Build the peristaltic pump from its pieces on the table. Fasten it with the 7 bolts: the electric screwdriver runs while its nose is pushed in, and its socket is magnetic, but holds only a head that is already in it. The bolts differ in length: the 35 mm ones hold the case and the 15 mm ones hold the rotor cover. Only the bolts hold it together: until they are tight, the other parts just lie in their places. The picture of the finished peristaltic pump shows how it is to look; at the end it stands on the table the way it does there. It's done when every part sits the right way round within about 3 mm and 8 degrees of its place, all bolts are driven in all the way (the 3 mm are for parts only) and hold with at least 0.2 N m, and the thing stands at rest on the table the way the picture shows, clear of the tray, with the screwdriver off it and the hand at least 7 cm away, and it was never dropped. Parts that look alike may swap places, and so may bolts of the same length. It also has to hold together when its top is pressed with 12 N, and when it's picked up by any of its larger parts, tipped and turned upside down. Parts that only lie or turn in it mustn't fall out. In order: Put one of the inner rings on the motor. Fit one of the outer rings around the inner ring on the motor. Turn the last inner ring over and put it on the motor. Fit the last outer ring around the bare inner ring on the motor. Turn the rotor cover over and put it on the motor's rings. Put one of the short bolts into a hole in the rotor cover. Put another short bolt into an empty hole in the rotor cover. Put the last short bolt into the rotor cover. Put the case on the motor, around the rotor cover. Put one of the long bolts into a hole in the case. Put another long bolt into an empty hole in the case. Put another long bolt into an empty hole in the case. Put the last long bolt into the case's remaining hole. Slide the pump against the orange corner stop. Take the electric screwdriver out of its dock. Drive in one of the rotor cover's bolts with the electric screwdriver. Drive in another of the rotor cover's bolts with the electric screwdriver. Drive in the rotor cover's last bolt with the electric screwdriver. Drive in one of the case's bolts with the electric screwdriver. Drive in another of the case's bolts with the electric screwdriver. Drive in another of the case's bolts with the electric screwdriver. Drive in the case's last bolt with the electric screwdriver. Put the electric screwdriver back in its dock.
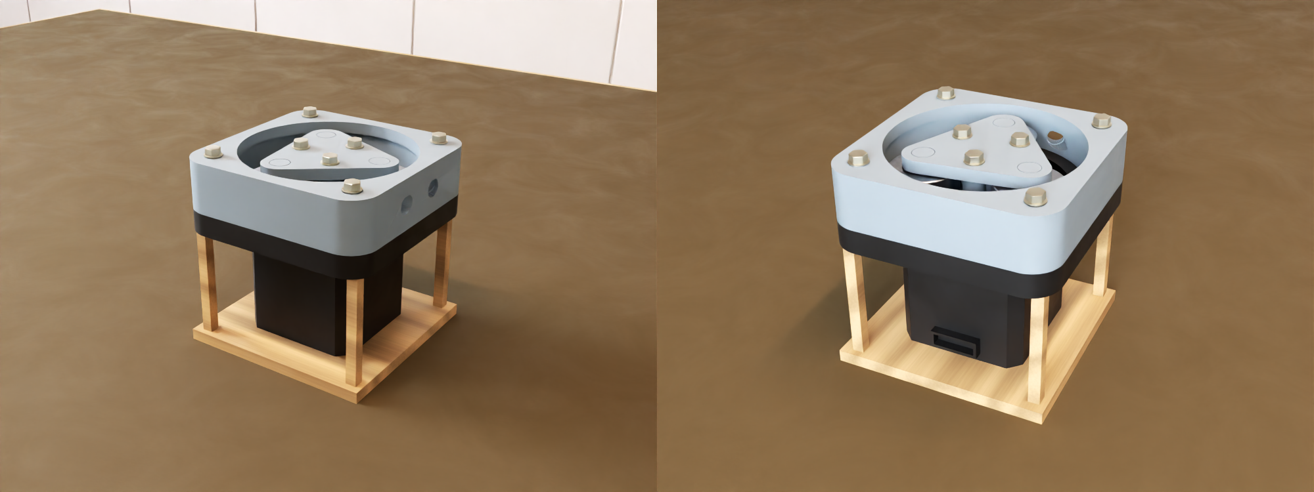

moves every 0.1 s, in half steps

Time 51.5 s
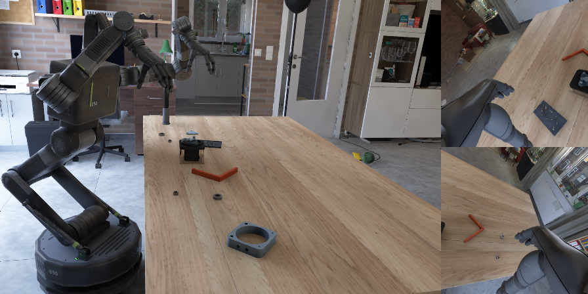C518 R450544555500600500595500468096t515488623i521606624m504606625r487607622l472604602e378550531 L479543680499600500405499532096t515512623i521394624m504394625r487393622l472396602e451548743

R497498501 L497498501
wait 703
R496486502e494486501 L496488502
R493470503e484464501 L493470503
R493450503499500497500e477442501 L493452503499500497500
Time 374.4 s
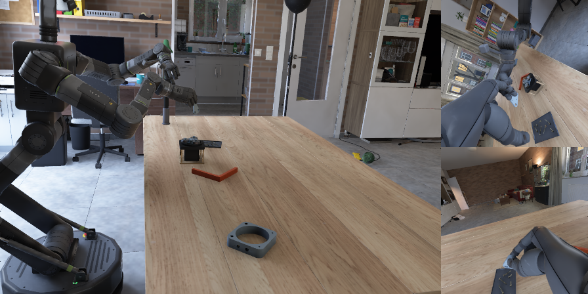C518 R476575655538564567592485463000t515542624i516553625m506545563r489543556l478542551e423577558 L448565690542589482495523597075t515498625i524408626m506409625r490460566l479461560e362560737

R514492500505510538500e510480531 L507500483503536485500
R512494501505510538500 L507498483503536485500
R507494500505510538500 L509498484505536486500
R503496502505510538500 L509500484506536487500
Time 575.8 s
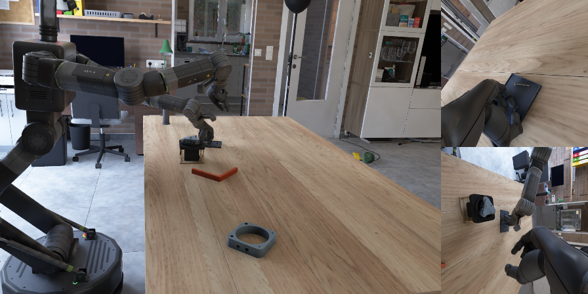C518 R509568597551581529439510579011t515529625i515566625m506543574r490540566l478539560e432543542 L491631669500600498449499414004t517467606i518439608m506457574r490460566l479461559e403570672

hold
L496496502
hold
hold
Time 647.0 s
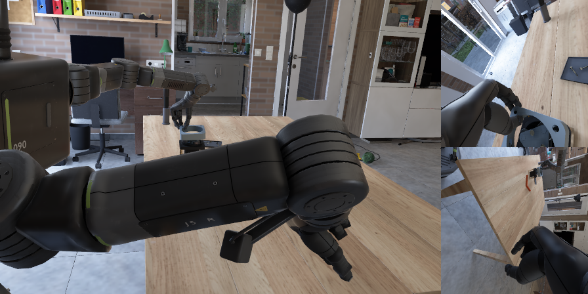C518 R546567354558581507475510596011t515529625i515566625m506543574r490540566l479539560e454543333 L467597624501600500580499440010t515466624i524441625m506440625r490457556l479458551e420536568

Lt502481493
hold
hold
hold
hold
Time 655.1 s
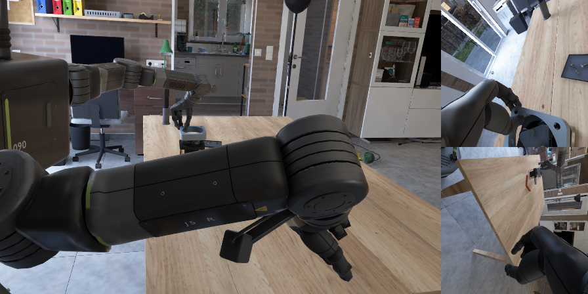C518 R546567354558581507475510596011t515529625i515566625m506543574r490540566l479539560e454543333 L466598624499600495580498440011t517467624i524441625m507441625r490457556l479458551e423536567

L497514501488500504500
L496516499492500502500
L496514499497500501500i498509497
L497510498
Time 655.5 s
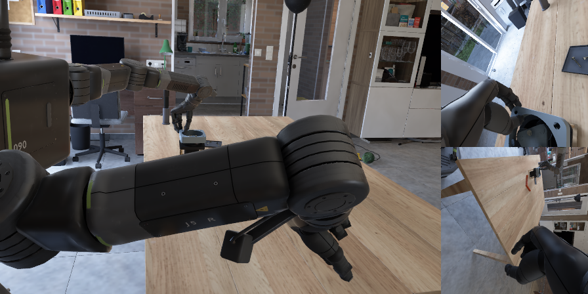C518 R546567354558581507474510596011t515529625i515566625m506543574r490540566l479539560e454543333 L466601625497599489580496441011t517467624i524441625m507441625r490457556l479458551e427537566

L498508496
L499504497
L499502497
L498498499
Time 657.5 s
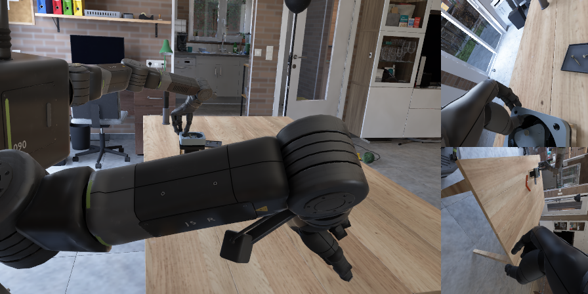C518 R546567354558581507474510596011t515529625i515566625m506543574r490540566l479539560e454543333 L466603624496599489580496440011t517467624i524441625m507440625r490457556l479458551e428537566

hold
hold
hold
hold
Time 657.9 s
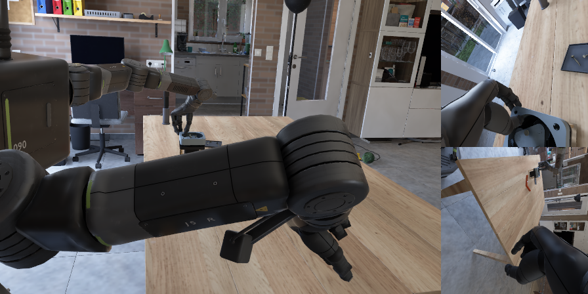C518 R546567354558581507475510596011t515529625i515566625m506543574r490540566l479539560e454543333 L466603624496599489580496440011t517467624i524441625m507440625r490457556l479458551e428537566

hold
hold
hold
hold
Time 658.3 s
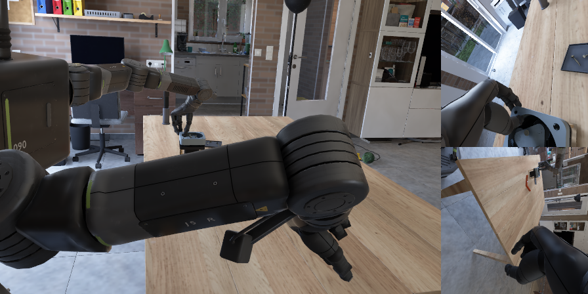C518 R546567354558581507475510596011t515529625i515566625m506543574r490540566l479539560e454543333 L466603624496599489580496440011t517467624i524441625m507440625r490457556l479458551e428537566

hold
hold
hold
hold
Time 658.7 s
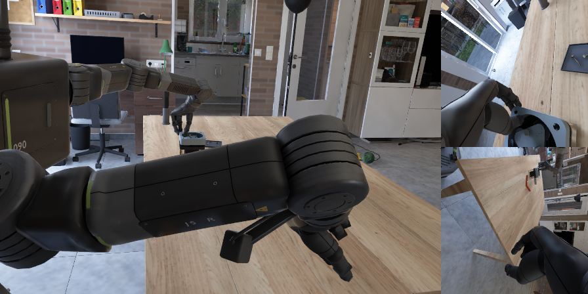C518 R546567354558581507475510596011t515529625i515566625m506543574r490540566l478539560e454543333 L466603624496599489580496440011t517467624i524441625m507440625r490457556l479458551e428537566

hold
hold
hold
hold
hold
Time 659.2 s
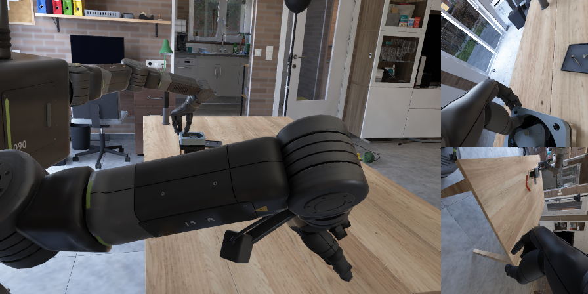C518 R546567354558581507475510596011t515529625i515566625m506543574r490540566l478539560e454543333 L466603624496599489580496440011t517467624i524441625m507440625r490457556l479458551e428537566

hold
hold
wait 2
L497498498499502497500
L497498498499506497500
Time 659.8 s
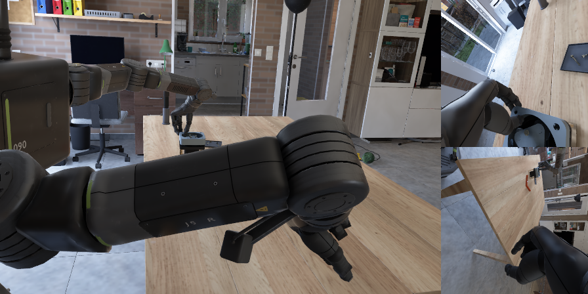C518 R546568354558581507474510596011t515529625i515566625m506543574r490540566l479539560e454543333 L466604624497599489580496440011t517467624i524441625m507440625r490457556l479458551e427537566

L497500498499506497500t500480493
L497502498498504499500
L497502498
L498500499
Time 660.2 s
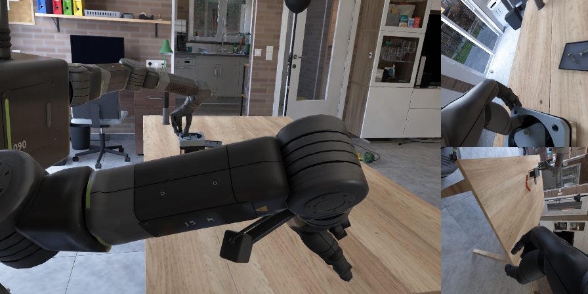C518 R546567354558581507475510596011t515529625i515566625m506543574r490540566l479539560e454543333 L466605624497599489578495438011t516467624i524441625m507440625r490457556l479458551e426537566

L498500499
L498502499
L498502499
hold
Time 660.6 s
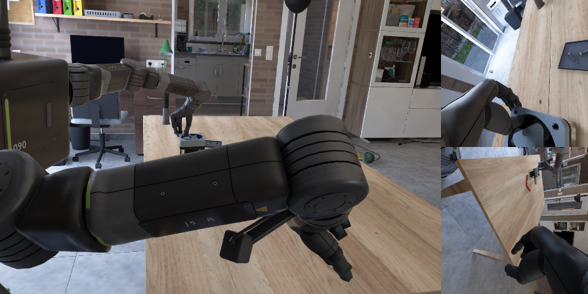C518 R546567354558581507475510596011t515529625i515566625m506543574r490540566l478539560e454543333 L466606625497599489578495438011t516467624i524441625m507440625r490457556l479458551e427537566

L498500496t501480493
hold
hold
L498496499
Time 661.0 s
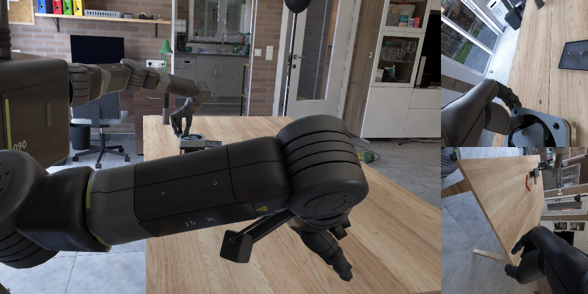C518 R546567354558581507474510596011t515529625i515566625m506543574r490540566l479539560e454543333 L466606624497599489578495438011t516467624i524441625m507440625r490457556l479458551e427537566

hold
hold
hold
hold
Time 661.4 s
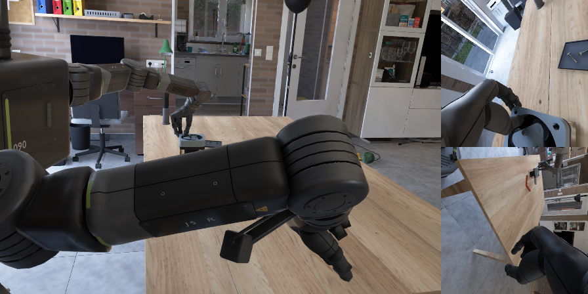C518 R546567354558581507474510596011t515529625i515566625m506543574r490540566l479539560e454543333 L466606625497599489578495438011t516467624i524441625m507440625r490457556l479458551e427537566

hold
hold
hold
hold
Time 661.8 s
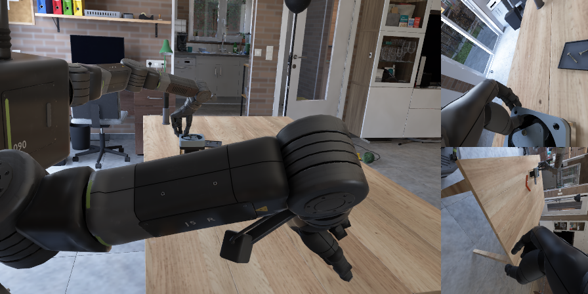C518 R546567354558581507475510596011t515529625i515566625m506543574r490540566l478539560e454543333 L466606625497599489578495438011t516467624i524441625m507440625r490457556l479458551e427537566

hold
hold
hold
hold
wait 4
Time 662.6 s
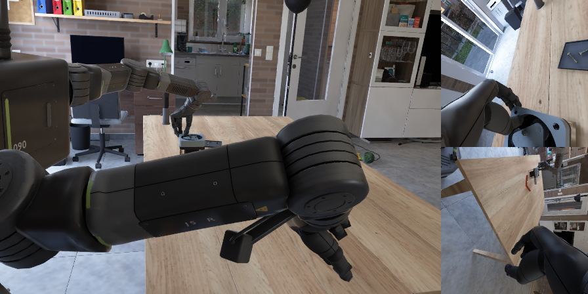C518 R546567354558581507475510596011t515529625i515566625m506543574r490540566l479539560e454543333 L466606625497599489578495438011t516467624i524441625m507440625r490457556l479458551e427537566

hold
hold
hold
hold
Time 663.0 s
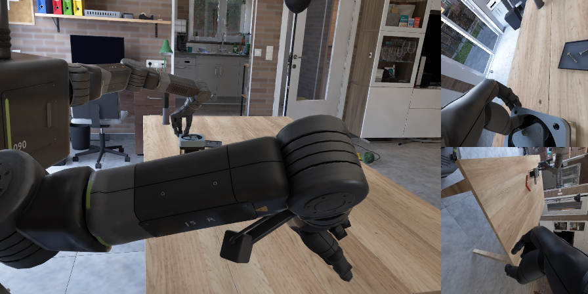C518 R546567354558581507475510596011t515529625i515566625m506543574r490540566l479539560e454543333 L466606625497599489578495438011t516467624i524441625m507440625r490457556l479458551e427537566

hold
hold
hold
hold
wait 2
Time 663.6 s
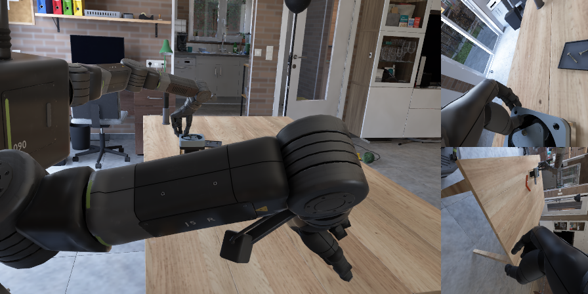C518 R546567354558581507475510596011t515529625i515566625m506543574r490540566l479539560e454543333 L466606625497599489578495438011t516467624i524441625m507440625r490457556l479458551e427537566

Lm499511495
hold
hold
hold
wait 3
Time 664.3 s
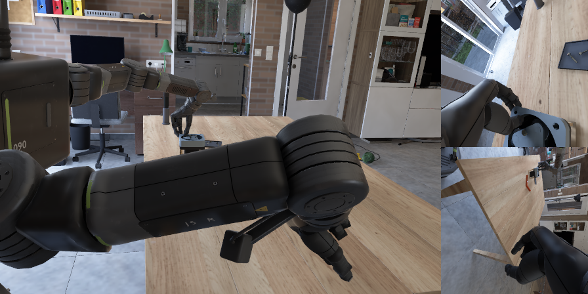C518 R546567354558581507474510596011t515529625i515566625m506543574r490540566l478539560e454543333 L466606625497599489578495438011t516467624i524441625m506440625r490457556l479458551e427537566

hold
hold
hold
hold
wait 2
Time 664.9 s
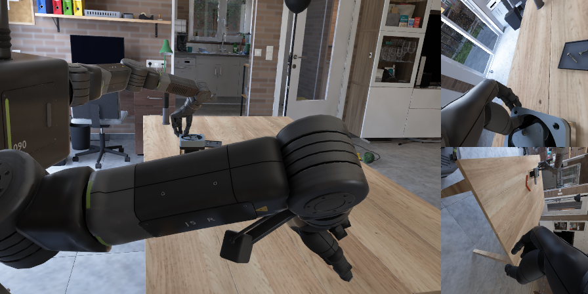C518 R546567354558581507475510596011t515529625i515566625m506543574r490540566l479539560e454543333 L466606625497599489578495438011t516467624i524441625m506440625r490457556l479458551e427537566

hold
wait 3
L499496497500500500500
L499498497499500502500
hold
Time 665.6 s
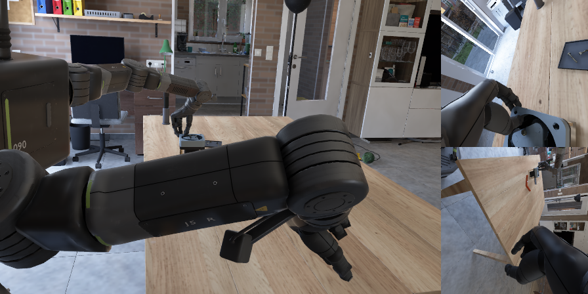C518 R546567354558581507475510596011t515529625i515566625m506543574r490540566l479539560e454543333 L466606625496599488578496438011t516467624i524441625m506440625r490457556l479458551e428537566

L499498497499498502500
Li498509497
hold
hold
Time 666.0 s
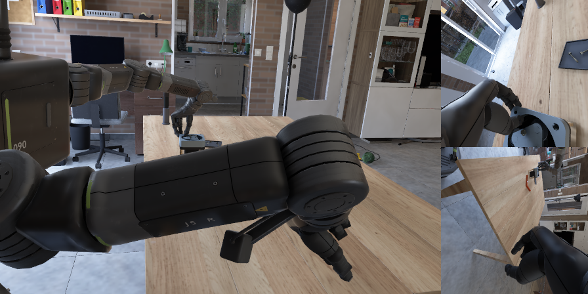C518 R546567354558581507475510596011t515529625i515566625m506543574r490540566l479539560e454543333 L466606625496599488579496438011t516466624i524441625m506440625r490457556l479458551e429538566

hold
L498500499500500500500
hold
hold
L498496499
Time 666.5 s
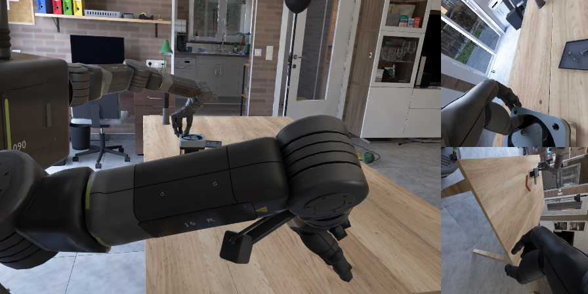C518 R546567354558581507475510596011t515529625i515566625m506543574r490540566l479539560e454543333 L466606625495599488579496438011t516467624i524441625m506440625r490457556l479458551e429538565

hold
hold
Lt502480493
hold
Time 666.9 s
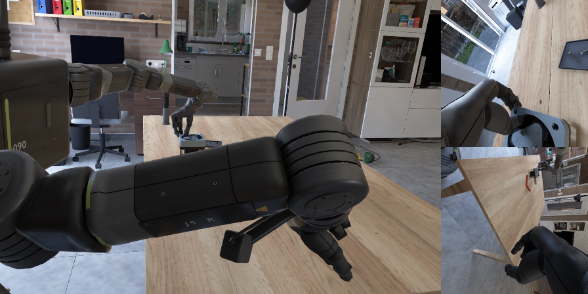C518 R546567354558581507474510596011t515529625i515566625m506543574r490540566l478539560e454543333 L466606625495599488579496438010t516466624i524442625m506439626r490457556l479458551e430538565

hold
L497498498
hold
hold
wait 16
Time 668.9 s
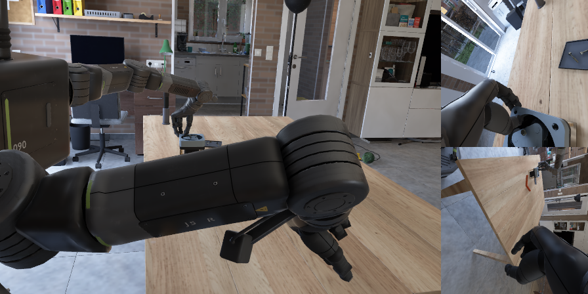C518 R546567354558581507475510596011t515529625i515566625m506543574r490540566l478539560e454543333 L466606625495599488579496438010t516466624i524442625m506439626r490457556l479458551e429538565

hold
hold
hold
hold
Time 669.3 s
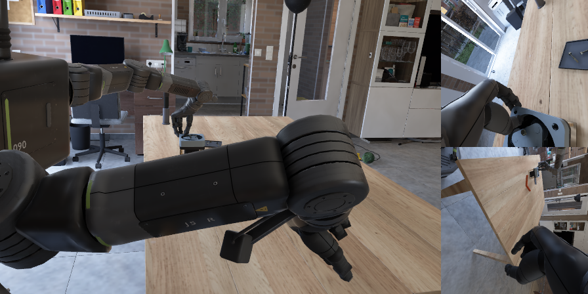C518 R546567354558581507475510596011t515529625i515566625m506543574r490540566l478539560e454543333 L466606625495599488579496438010t516466624i524442625m506440626r490457556l479458551e429538565

hold
hold
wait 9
L498498499500500500500
L501498498501500503500
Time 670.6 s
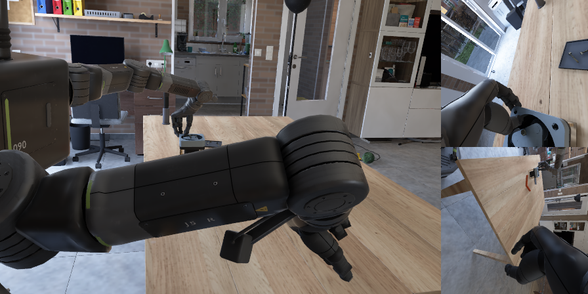C518 R546567354558581507475510596011t515529625i515566625m506543574r490540566l478539560e454543333 L466606625495599488579496438010t516466624i524442625m506440626r490457556l479458551e429538565

hold
L500498500499500502500
hold
L497500501
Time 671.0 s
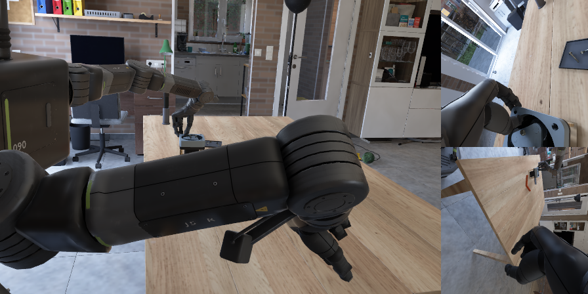C518 R546567354558581507475510596011t515529625i515566625m506543574r490540566l478539560e454543333 L467606625493599488579498438010t516466624i524442625m506439626r490457556l479458551e432538565

L497500498
hold
L498498496t503480493
L497498501t502480493
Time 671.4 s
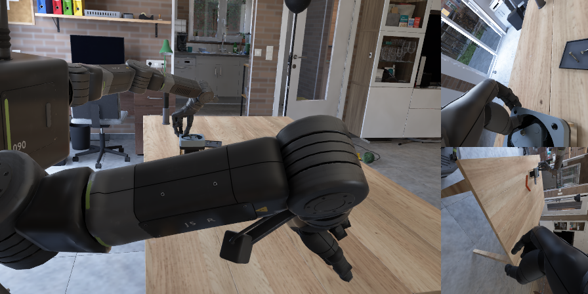C518 R546567354558581507475510596011t515529625i515566625m506543574r490540566l478539560e454543333 L466606625493599488579498438010t515466624i524442625m506439626r490457556l479458551e431538565

L498494499m499511495
hold
Lt501489496
hold
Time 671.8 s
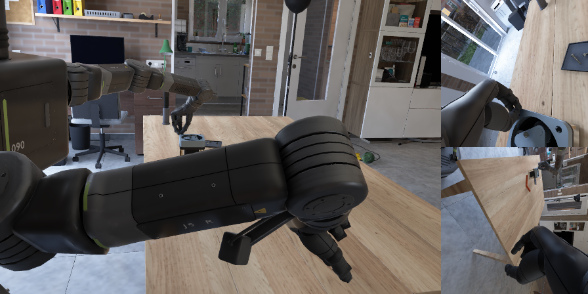C518 R546567354558581507474510596011t515529625i516566625m507543574r490540566l478539560e454543333 L466604625493599488579498439000t516451619i523446624m505445623r490457556l478458551e431538565

Li499505498
L502502501
Lt501500500m501502500
L500498500t501500501
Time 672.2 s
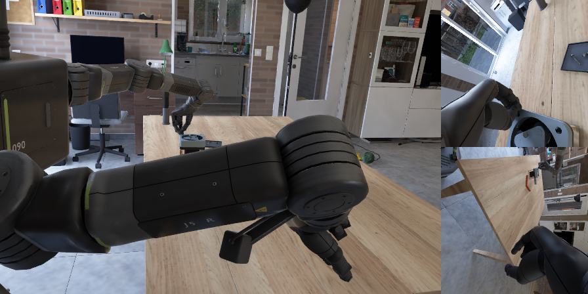C518 R546567354558581507474510596011t515529625i516566625m507543574r490540566l478539560e454543333 L466604625493599488579499439000t516446617i523447623m505450621r490457556l478458551e431538565

hold
Lt501499500i499505499m500501500
L501504498501500498500t499516506i500497502m501493504r500502507l501502506
L499504497i500496502l500502506
